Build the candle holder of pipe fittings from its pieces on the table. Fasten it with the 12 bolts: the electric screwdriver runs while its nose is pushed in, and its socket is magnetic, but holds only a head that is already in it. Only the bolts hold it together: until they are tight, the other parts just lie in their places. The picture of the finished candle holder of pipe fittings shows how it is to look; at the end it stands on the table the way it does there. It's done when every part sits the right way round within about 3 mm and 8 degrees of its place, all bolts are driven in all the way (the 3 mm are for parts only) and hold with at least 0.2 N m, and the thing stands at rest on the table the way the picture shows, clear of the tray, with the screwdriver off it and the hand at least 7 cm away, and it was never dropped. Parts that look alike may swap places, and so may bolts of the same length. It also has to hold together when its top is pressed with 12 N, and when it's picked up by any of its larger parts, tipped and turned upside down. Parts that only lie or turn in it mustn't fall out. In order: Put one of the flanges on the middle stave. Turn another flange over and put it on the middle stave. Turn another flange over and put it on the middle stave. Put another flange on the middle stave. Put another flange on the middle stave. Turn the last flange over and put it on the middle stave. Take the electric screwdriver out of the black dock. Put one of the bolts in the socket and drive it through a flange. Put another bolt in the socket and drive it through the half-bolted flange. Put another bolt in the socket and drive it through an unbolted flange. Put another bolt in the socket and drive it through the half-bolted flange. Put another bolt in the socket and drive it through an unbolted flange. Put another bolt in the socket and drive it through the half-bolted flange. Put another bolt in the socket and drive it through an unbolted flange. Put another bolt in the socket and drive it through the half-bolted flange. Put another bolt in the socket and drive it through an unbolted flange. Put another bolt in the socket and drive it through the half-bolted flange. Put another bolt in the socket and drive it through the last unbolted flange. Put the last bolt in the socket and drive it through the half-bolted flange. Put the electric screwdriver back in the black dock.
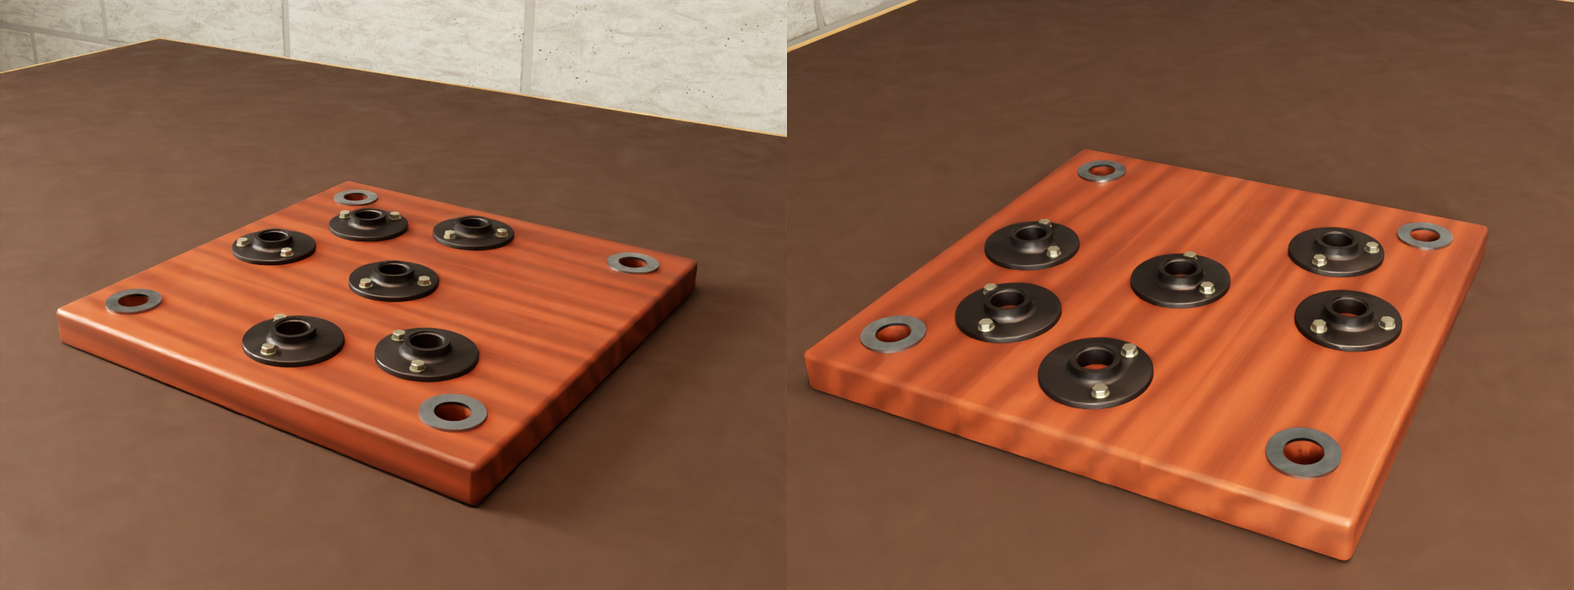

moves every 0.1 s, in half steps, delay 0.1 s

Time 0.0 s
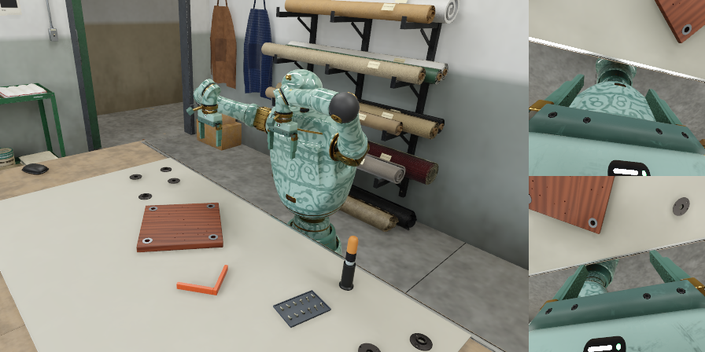C525 R447647652499600500435499576110e435617717 L522639607498600499437499578110e563577548

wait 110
R502498499499502498500
R505498497498502497500
R507500496496504493500
R509498492494508490500 L503498501
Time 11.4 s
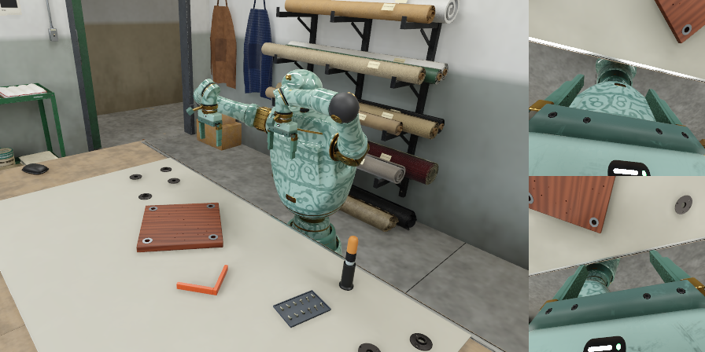C525 R448647652501600499435501576110e435617717 L521639607498600499437499578110e563577548

R513496490492510486500
R517496485490512483500
R519494482487516478500e502510508
R521490481487518473500
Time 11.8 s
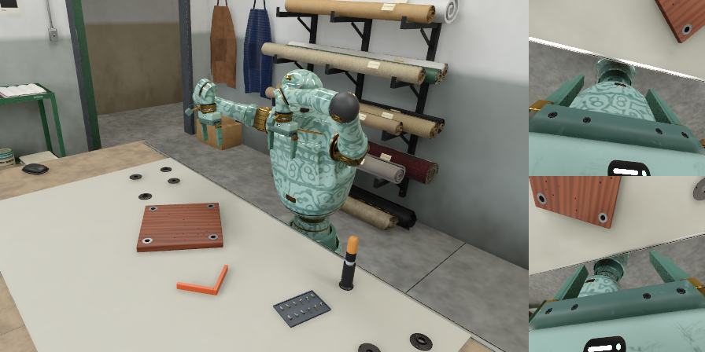C525 R451646649512599492443514581110e434620717 L522639607498600499437499578110e563577548

R526486480486520469500 L501500502
R528482477486522464500
R530474471485524462500
R533468469487528457500
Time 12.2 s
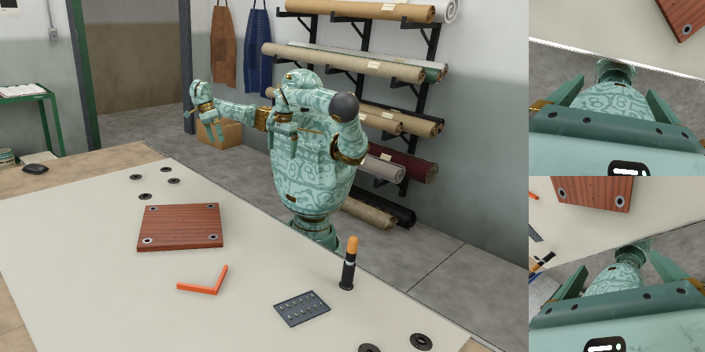C525 R457643644534592478463534586110e435623719 L522639607498600499437499578110e563577548

R537462469487530450500e503514512
R538454466490530443500 Le500502500
R536446463492530438500e502518508
R537438464496530433500
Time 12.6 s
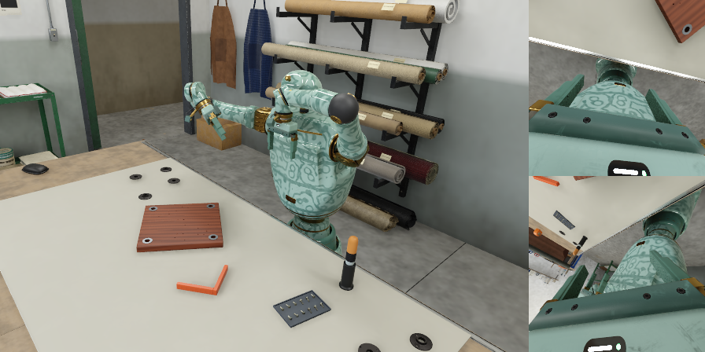C525 R467632635562566459506549587110e435627721 L521639607498600499437499578110e563577548

R533434462501528426500
R525428460504528419500
R517426458510528413500
R503424457518528408500e502514503
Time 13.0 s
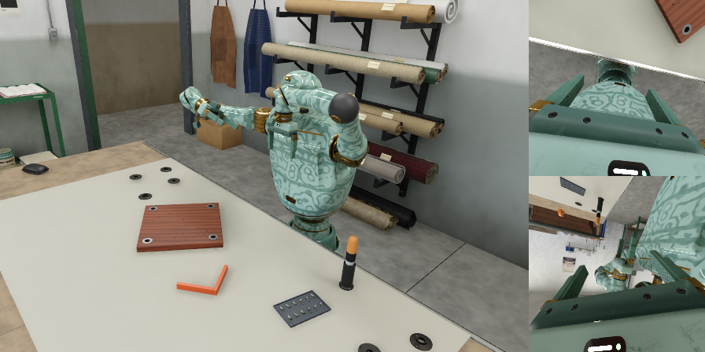C525 R473618627579531446544532584110e435631721 L522639607498600499437499578110e564577548

R486428455524526403500
R467436452529524398500
R447448448534524392500
R427466445539522387500
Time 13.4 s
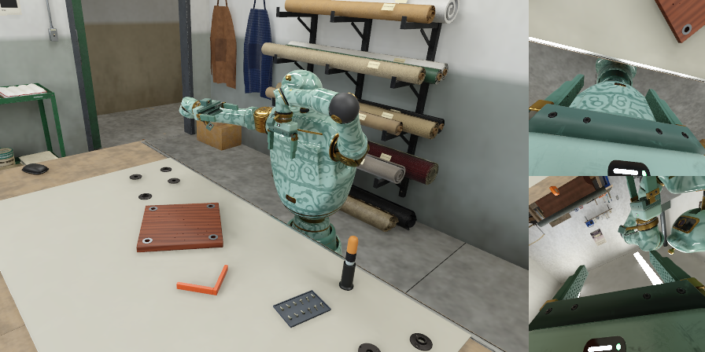C525 R466600615569480430560462570110e435635721 L522639607498600499437499578110e563577548

R414490444544520384500
R404518442548520380500
R398544444550518379500
R401570449552518379500
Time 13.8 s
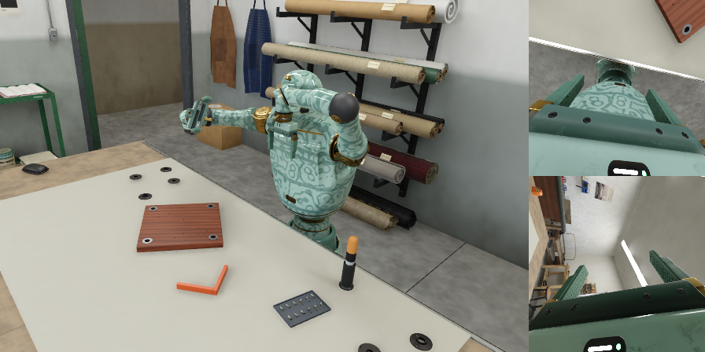C525 R446601603534463414515411544110e435639721 L522639607498600499437499578110e563577548

R411590455555518380500
R428602463554518383500
R445604474554520390500
R463600484553522400500
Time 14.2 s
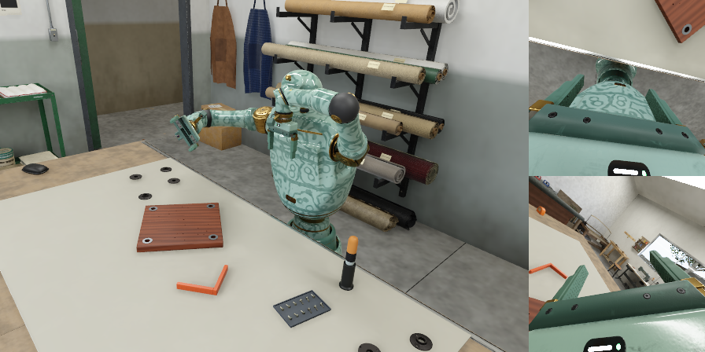C525 R425625592495494400429430508110e435639719 L522639607498600499437499578110e563577548

R480592498552524407500
R494582510551526417500
R505570520550526427500
R514562529551526433500
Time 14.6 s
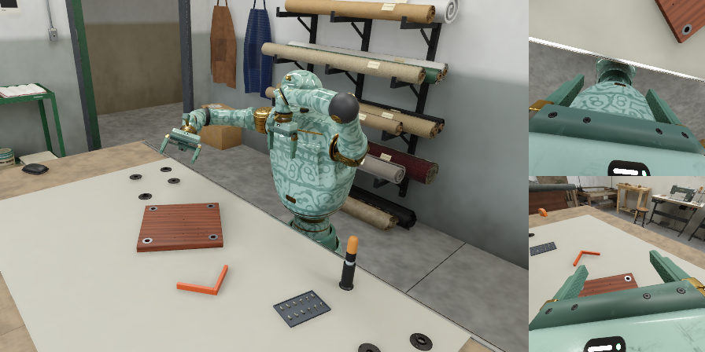C525 R422645594487539409401486508110e433636715 L522639607498600499437499578110e563577548

R520552539551528440500
R525544548550528450500
R527536554549528457500
R526526557548528463500
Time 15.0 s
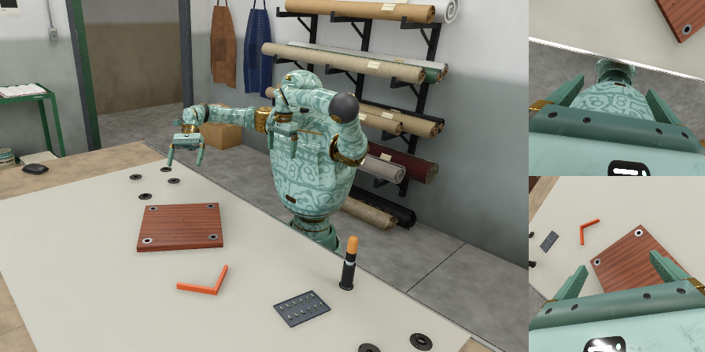C525 R428656605493573432407519530110e432630712 L522639607498600499437499578110e563577548

R525518559545526469500
R524512560543524475500
R521504560542522480500
R519496556539520487500
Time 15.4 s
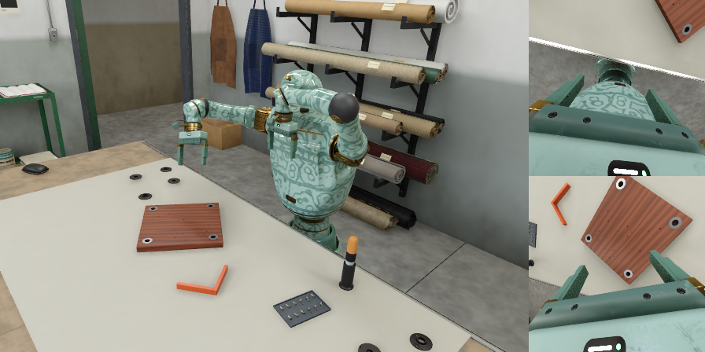C525 R433659617499590457418524552110e431626710 L522639607498600499437499578110e563577548

R515492554534518492500e501476490
R510490550531516494500
R507490544528514496500
R504490539524512498500e499486491
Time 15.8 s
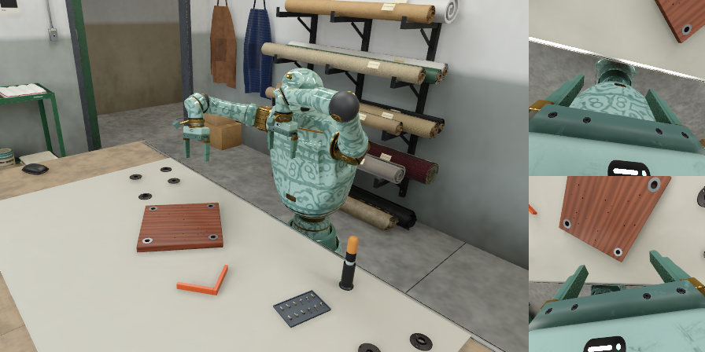C525 R436657629501598480428514567110e432620709 L522639607498600499437499578110e563576548

R503488533521510500500
R502486527517508502500
R502486524514506501500e501488495
R502490520510504501500
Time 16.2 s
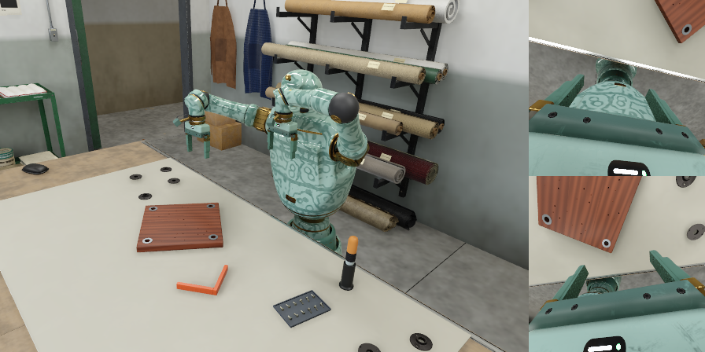C525 R437654637500600496433503574110e432616708 L522639607498600499437499578110e563577548

R501494513508502502500
R500496507505502501500
R499496503503502501500
hold
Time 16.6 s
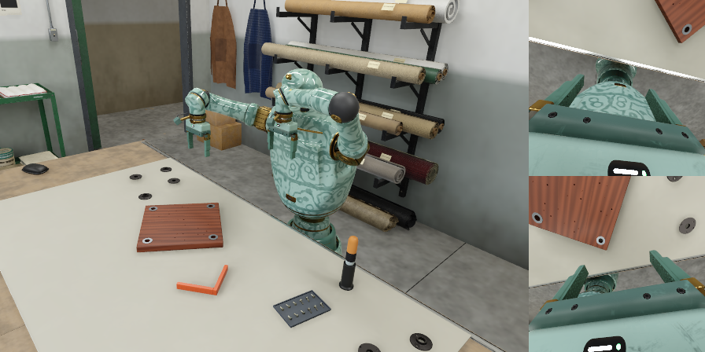C525 R436653639499600500435499576110e432614707 L522639607498600499437499578110e563577548

R501498502
hold
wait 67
B501502500
B505511499
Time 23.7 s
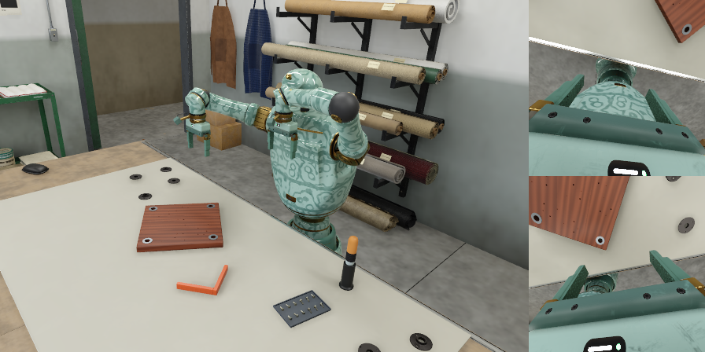C525 R437653639499600500435499576110e433614707 L522639607498600499437499578110e563577547

B510523498
B514533497
B516538497
B515535497
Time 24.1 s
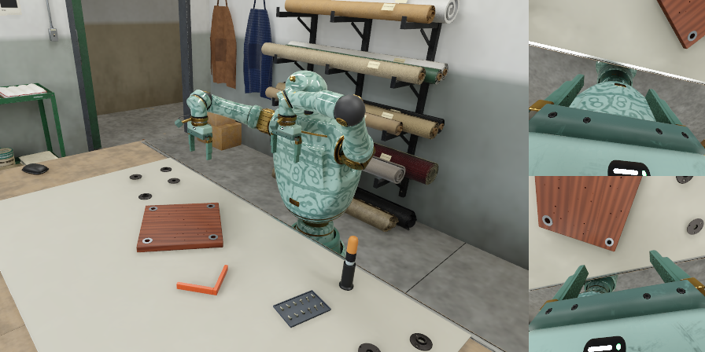C525 R441653625499600500435499576110e437614694 L526639593498600499438499578110e567577534

B511525498
hold
hold
hold
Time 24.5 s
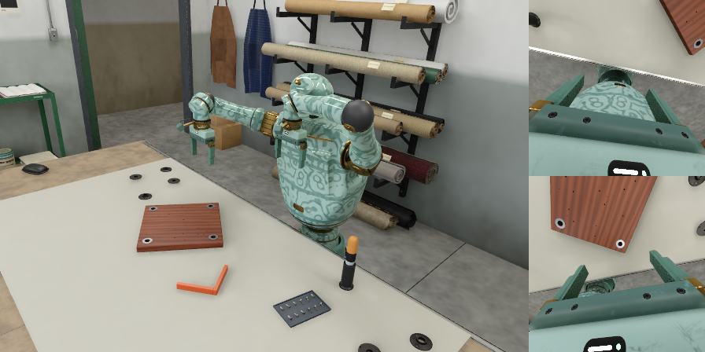C525 R443653619498600500435499576110e440614688 L528639586498600500438499578110e569577527

hold
hold
hold
hold
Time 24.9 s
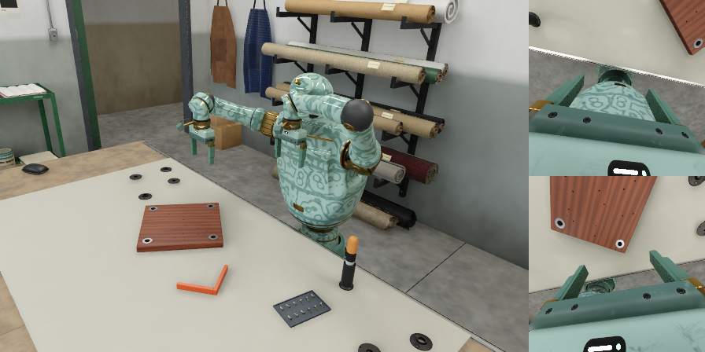C525 R443653619499600500435499576110e440614688 L528639587498600499438499578110e569577527

hold
hold
hold
hold
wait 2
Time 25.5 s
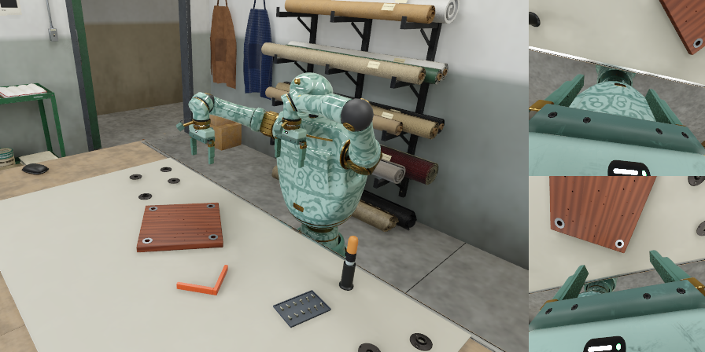C525 R443653620499600500435499576110e440614688 L528639587498600499438499578110e569577527

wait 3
L504502491
L506510471
L513518446500500500496
L519524424
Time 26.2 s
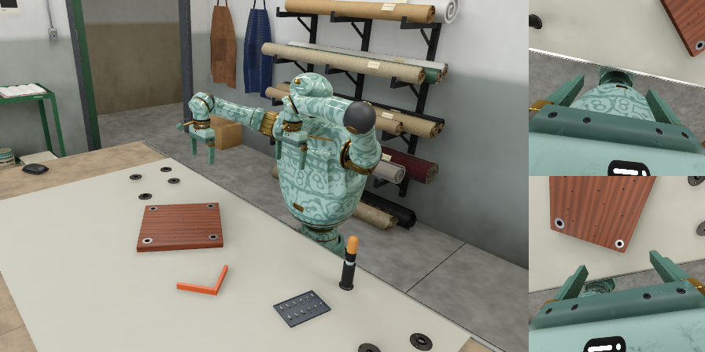C525 R443653620499600500435499576110e440614688 L529641580498600500438499578106e573580522

L521528409500500500497
L522530402
L521532400
L522534402
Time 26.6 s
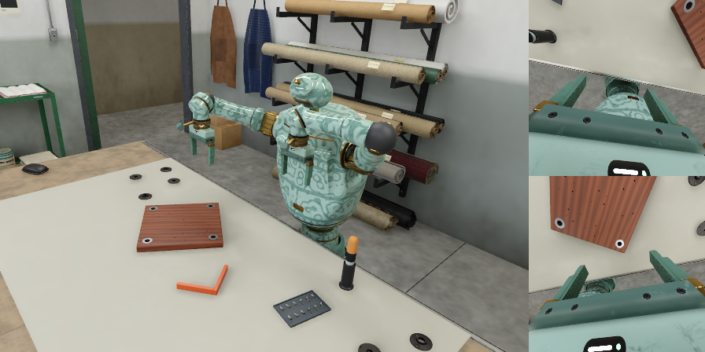C525 R443653620499600500435499576110e440614688 L533647562498600500438498578103e584589513

L521534405497500499495
L517534407
L514530409498500501497
L516526408
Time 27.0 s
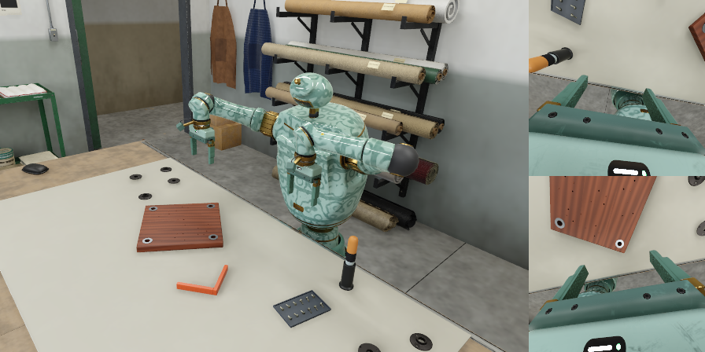C525 R443653620499600500435499576110e440614688 L537656538498600500438499579095e602605505

L521528405497500499497
L522530402
L520530403
L520532403
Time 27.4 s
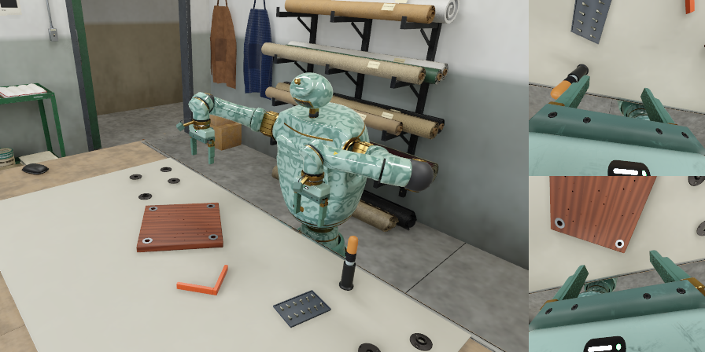C525 R443653620499600500435499576110e440614688 L541662520498600500438499579092e610612504

L525534404498500501495
L533534409
L546534420
L559534431
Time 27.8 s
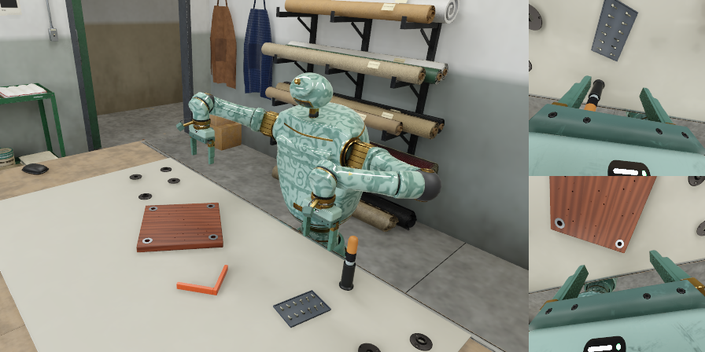C525 R443653620499600500435499576110e440614688 L549671498498600500438499579087e621622506

L570534438497498499497
L578536443499498498507
L581536448500500500500
L582536450
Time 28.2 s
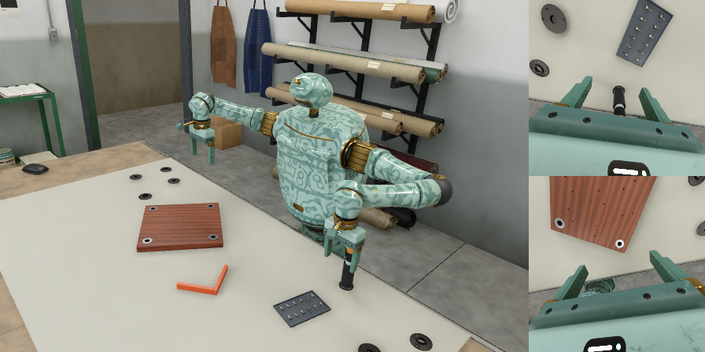C525 R443653620499600500435499576110e440614688 L564678486498600500438499578084e629626509

L585534451497500499497
L586534450
L585536451499500498496
L581538448
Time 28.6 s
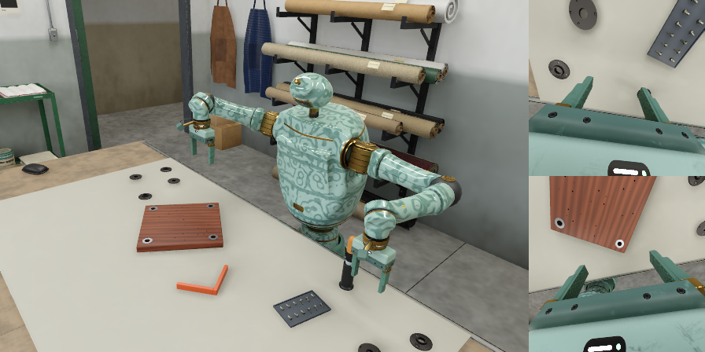C525 R443653620499600500435499576110e440614688 L585687474499600500438499579080e641630517

L581536448
L583534447
L582532450498500501497
L580530454
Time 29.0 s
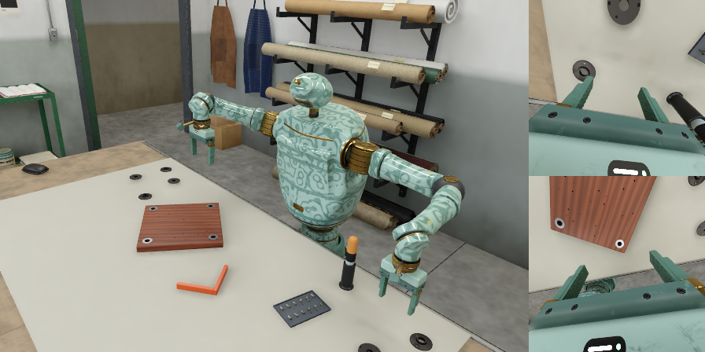C525 R443653620499600500435499576110e440614688 L601694463498600500438499579077e644631519

L567526461
L551518468
L534512475
L520508483
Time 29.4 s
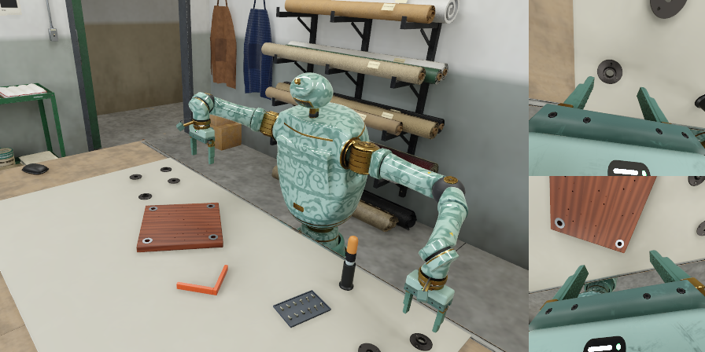C525 R443653620498600500435499576110e440614688 L615700455498600500438499579077e644632519

L511504491
L505502497
hold
hold
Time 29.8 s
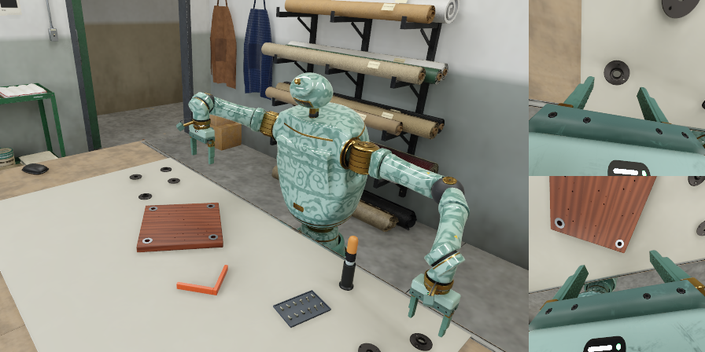C525 R443653620498600500435499576110e440614688 L617701454498600500438499579077e643632518

hold
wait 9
L501500502500494500490
L501508502500478500500
L501518502500458500481
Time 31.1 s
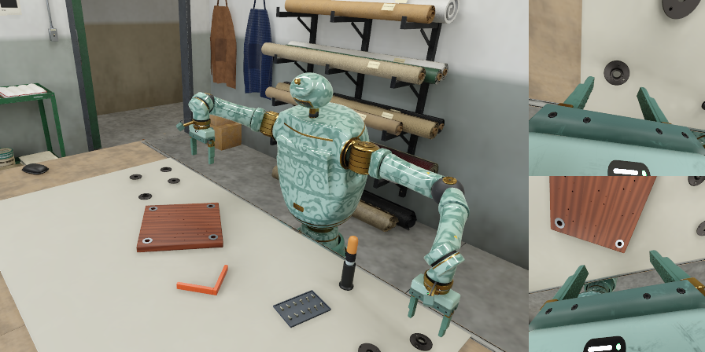C525 R443653620498600500435499576110e440614688 L617701454498600500435499576067e643632518

L500528500500436500500
L499534498500426500492
L500532500500438500500
L500528500500456500500
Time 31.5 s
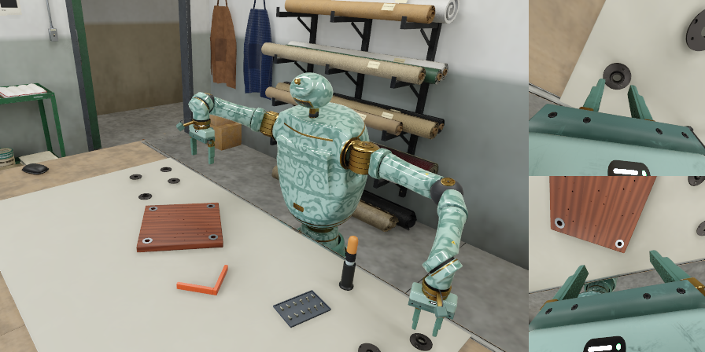C525 R443653620498600500435499576110e440614688 L616707454499600499410499543041e642632517

L502526499500476500500
L501524497498490501500
L500518500
L501512502500500500503
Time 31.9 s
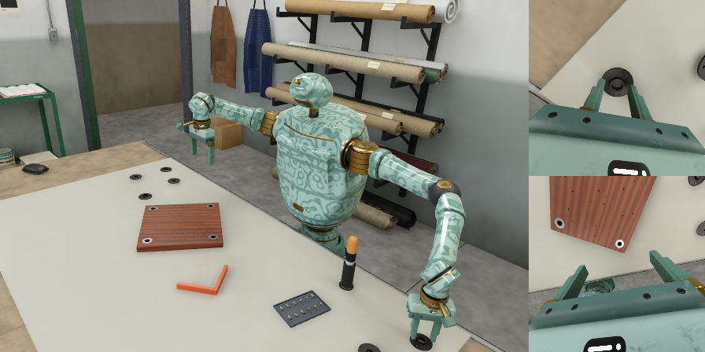C525 R443653620499600500435499576110e440614688 L616714453499600499402499521041e640633516

L501508502
L502504499500502500460
L502500499500502500460
L503502501500500500471
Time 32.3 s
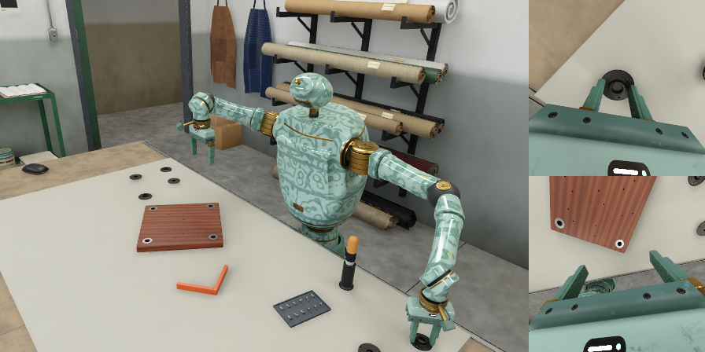C525 R443653620499600500435499576110e440614688 L616715453499600499402499522027e639633515

hold
hold
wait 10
L500498500
L500480500
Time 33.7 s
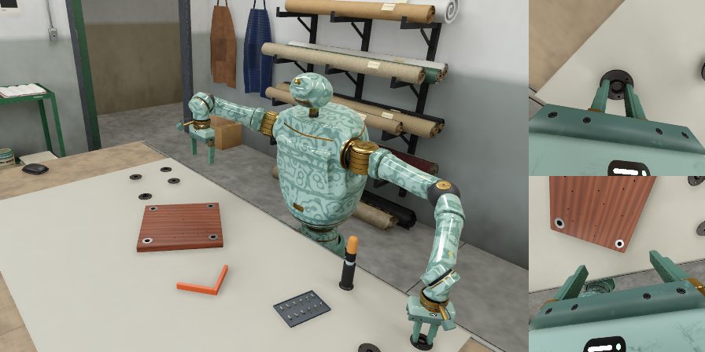C525 R443653620499600500435499576110e440614688 L616715453498600499402499522027e639633515

L497456499
L496430500
L493412495
L486408487
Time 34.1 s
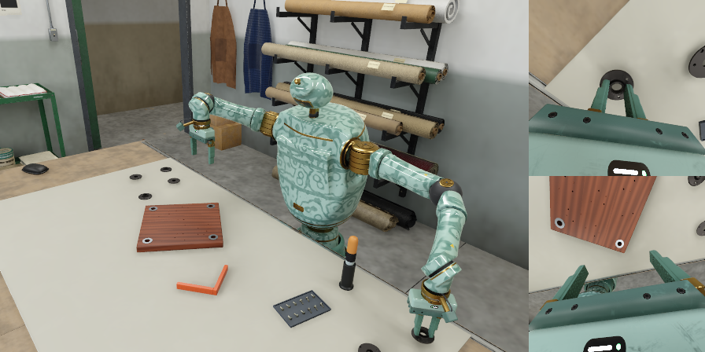C525 R443653620498600500435499576110e440614688 L616703453499600498402499522027e642631517

L476408482
L470406480
L469406479
L470408476
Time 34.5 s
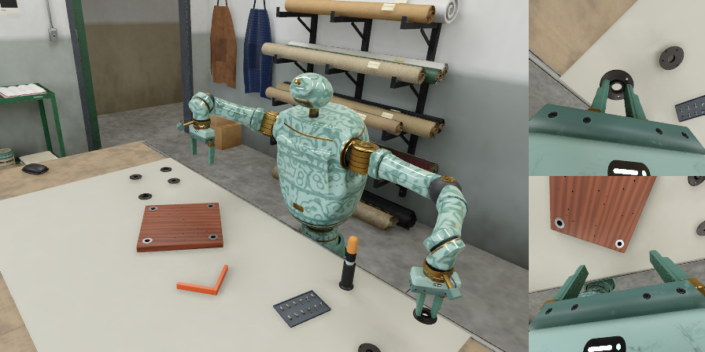C525 R443653620498600500435499576110e440614688 L611685449499600499402499522027e639630515

L472412475
L474424478e455474475
L478438483
L486454487
